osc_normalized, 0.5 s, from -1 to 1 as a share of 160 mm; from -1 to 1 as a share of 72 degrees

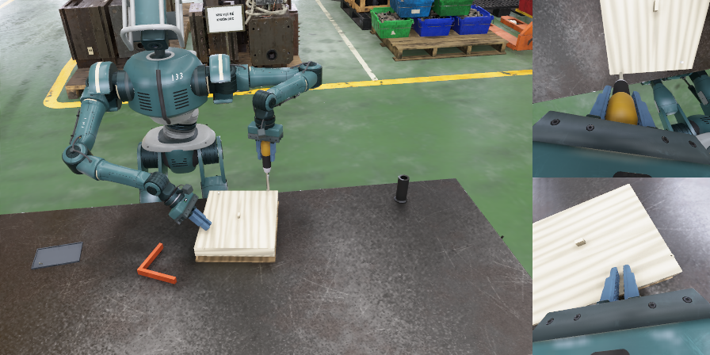R 497 136 72, 20 68 -70, 96 -28 0, 10. L 311 352 204, 1 -1 -100, -42 -91 0, 36. Base. Camera 1708 289 1035, -84 4 -55, 7 100 -4

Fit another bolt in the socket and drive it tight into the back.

[0.001, 0.001, -0.019, 0.000, 0.000, 0.000, 0.82, 0.000, 0.000, 0.000, 0.000, 0.000, 0.000, 1.00, 0.000, 0.000, 0.000]
